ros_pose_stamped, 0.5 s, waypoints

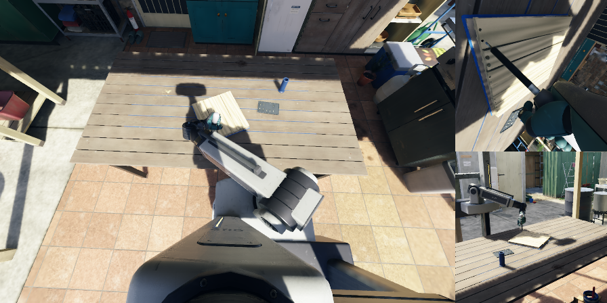R 466 205 135, 12 -94 -33, 89 25 -39, 0, tips 35 65 101, 18 32 74, 5 29 74, -9 26 68, -20 27 70. Base. Camera 9 174 884, 36 1 -93, 3 -100 0
pose: {position: {x: 0.4659, y: 0.2047, z: 0.1351}, orientation: {x: 0.399, y: 0.712, z: -0.465, w: 0.343}}
gripper: {position: 0.0000}
thumb: {thumb_x: 0.0354, thumb_y: 0.0653, thumb_z: 0.1014}
index: {index_x: 0.0185, index_y: 0.0324, index_z: 0.0741}
middle: {middle_x: 0.0053, middle_y: 0.0288, middle_z: 0.0735}
ring: {ring_x: -0.0085, ring_y: 0.0260, ring_z: 0.0682}
little: {little_x: -0.0198, little_y: 0.0271, little_z: 0.0700}
base: {forward: 0.0000, left: 0.0000, turn_left: 0.000}

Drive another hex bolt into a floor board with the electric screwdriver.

pose: {position: {x: 0.4660, y: 0.2073, z: 0.1353}, orientation: {x: 0.396, y: 0.713, z: -0.462, w: 0.348}}
thumb: {thumb_x: 0.0335, thumb_y: 0.0673, thumb_z: 0.1014}
index: {index_x: 0.0190, index_y: 0.0315, index_z: 0.0728}
middle: {middle_x: 0.0054, middle_y: 0.0288, middle_z: 0.0734}
ring: {ring_x: -0.0084, ring_y: 0.0280, ring_z: 0.0543}
little: {little_x: -0.0169, little_y: 0.0271, little_z: 0.0500}
